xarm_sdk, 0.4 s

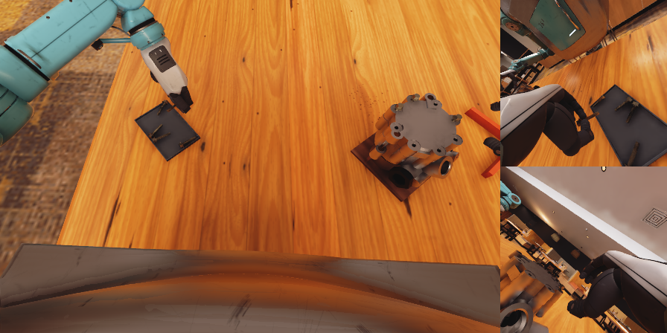R 394 -396 172, 72 27 -64, 60 23 77, 48, tips 15 16 124, 21 78 125, 4 79 125. L 497 178 57, 1 -1 -100, 72 69 0, 0, tips 18 -37 106, 19 -53 107, 7 -45 65. Base. Head 3 66. Camera 158 3 503, 40 2 -92, 4 -100 0
right.set_servo_cartesian([394.3, -395.5, 172.2, 130.0, 0.4, 110.9])
right.set_gripper_position(423)
right.move_thumb(15.0, 15.8, 124.1)
right.move_index(21.0, 78.3, 125.0)
right.move_middle(4.2, 78.8, 125.3)
left.set_servo_cartesian([497.2, 177.9, 57.1, 179.7, 0.7, 133.8])
left.set_gripper_position(0)
left.move_thumb(17.8, -36.7, 105.7)
left.move_index(18.9, -53.2, 107.5)
left.move_middle(6.6, -44.7, 65.2)
base.move(0.0, 0.0, 0.0)
head.move(2.5, 66.4)

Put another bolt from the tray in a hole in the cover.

right.set_servo_cartesian([394.0, -395.5, 171.9, 130.0, 0.4, 110.9])
right.set_gripper_position(427)
right.move_thumb(15.0, 15.5, 124.1)
right.move_index(21.1, 78.5, 125.0)
right.move_middle(4.3, 79.0, 125.3)
left.set_servo_cartesian([483.4, 100.1, 112.6, 181.0, 13.0, 136.6])
left.move_thumb(18.1, -38.7, 104.8)
left.move_index(19.0, -51.1, 106.6)
left.move_middle(6.6, -44.7, 65.1)
base.move(0.0, -0.2, 0.0)
